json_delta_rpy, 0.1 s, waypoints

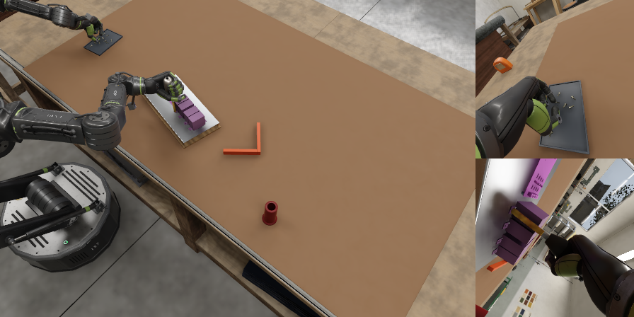R 518 -473 907, 14 -98 -11, 98 15 -9, 0, tips 36 64 103, 20 35 72, 6 34 72, -9 30 68, -20 29 66. L 608 150 780, 15 -16 -98, -86 -50 -5, 0, tips 17 -36 106, 18 -58 108, 7 -43 74, -10 -40 66, -21 -39 60. Base. Camera -36 -1171 1863, 42 35 -84, 64 -77 0

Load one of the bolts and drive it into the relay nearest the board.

{"right": {"position": {"x": -0.5, "y": -0.4, "z": -3.3}, "rotation": {"roll": -0.8, "pitch": 0.3, "yaw": 0.3}, "thumb": {"thumb_x": -2.2, "thumb_y": 10.9, "thumb_z": -6.9}, "index": {"index_x": 1.8, "index_y": 8.1, "index_z": -18.8}, "middle": {"middle_x": -1.0, "middle_y": 7.0, "middle_z": -20.0}, "ring": {"ring_x": -0.9, "ring_y": 10.0, "ring_z": -20.0}, "little": {"little_x": -2.0, "little_y": 9.9, "little_z": -18.1}}, "left": {"position": {"x": 0.2, "y": -0.4, "z": 0.0}, "thumb": {"thumb_x": 0.1, "thumb_y": 0.5, "thumb_z": 0.8}, "index": {"index_x": 0.0, "index_y": -0.6, "index_z": 0.4}, "middle": {"middle_x": 0.0, "middle_y": -0.2, "middle_z": -0.4}, "ring": {"ring_x": 0.0, "ring_y": -0.1, "ring_z": 0.4}, "little": {"little_x": 0.2, "little_y": 0.0, "little_z": 0.2}}, "base": {"forward": 0.2, "left": 0.7, "turn_left": 0.0}}
